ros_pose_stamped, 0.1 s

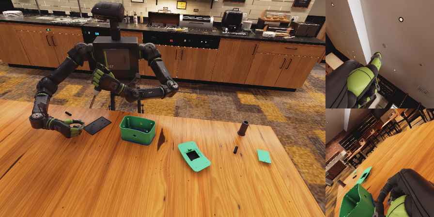R 534 -144 142, -41 89 -21, 91 42 0, 0, tips 18 38 106, 19 51 108, 7 43 70, -10 41 62, -22 39 57. L 436 -69 402, -55 -76 35, -78 32 -53, 0, tips 54 -100 78, 22 -41 76, 6 -35 73, -11 -33 71, -28 -43 77. Base. Camera 1233 146 748, -80 13 -59, 12 99 5
right_pose: {position: {x: 0.5337, y: -0.1444, z: 0.1422}, orientation: {x: -0.420, y: -0.655, z: -0.339, w: 0.529}}
right_gripper: {position: 0.0000}
right_thumb: {thumb_x: 0.0177, thumb_y: 0.0384, thumb_z: 0.1060}
right_index: {index_x: 0.0191, index_y: 0.0513, index_z: 0.1080}
right_middle: {middle_x: 0.0067, middle_y: 0.0433, middle_z: 0.0703}
right_ring: {ring_x: -0.0096, ring_y: 0.0411, ring_z: 0.0623}
right_little: {little_x: -0.0216, little_y: 0.0394, little_z: 0.0569}
left_pose: {position: {x: 0.4357, y: -0.0687, z: 0.4016}, orientation: {x: 0.097, y: -0.563, z: 0.573, w: 0.587}}
left_gripper: {position: 0.0000}
left_thumb: {thumb_x: 0.0545, thumb_y: -0.0997, thumb_z: 0.0779}
left_index: {index_x: 0.0215, index_y: -0.0410, index_z: 0.0755}
left_middle: {middle_x: 0.0055, middle_y: -0.0355, middle_z: 0.0725}
left_ring: {ring_x: -0.0113, ring_y: -0.0328, ring_z: 0.0711}
left_little: {little_x: -0.0283, little_y: -0.0433, little_z: 0.0771}
base: {forward: 0.0000, left: 0.0000, turn_left: 0.000}

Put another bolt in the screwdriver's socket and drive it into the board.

right_pose: {position: {x: 0.5334, y: -0.1444, z: 0.1422}, orientation: {x: -0.419, y: -0.656, z: -0.339, w: 0.528}}
right_thumb: {thumb_x: 0.0178, thumb_y: 0.0397, thumb_z: 0.1053}
right_index: {index_x: 0.0190, index_y: 0.0501, index_z: 0.1073}
right_middle: {middle_x: 0.0066, middle_y: 0.0432, middle_z: 0.0708}
right_ring: {ring_x: -0.0097, ring_y: 0.0407, ring_z: 0.0625}
right_little: {little_x: -0.0214, little_y: 0.0393, little_z: 0.0569}
left_pose: {position: {x: 0.4354, y: -0.0688, z: 0.4021}, orientation: {x: 0.097, y: -0.565, z: 0.573, w: 0.586}}
left_thumb: {thumb_x: 0.0551, thumb_y: -0.0998, thumb_z: 0.0778}
left_index: {index_x: 0.0215, index_y: -0.0421, index_z: 0.0727}
left_middle: {middle_x: 0.0054, middle_y: -0.0377, middle_z: 0.0690}
left_ring: {ring_x: -0.0108, ring_y: -0.0344, ring_z: 0.0686}
left_little: {little_x: -0.0284, little_y: -0.0433, little_z: 0.0753}
base: {forward: -0.0001, left: -0.0001, turn_left: 0.000}
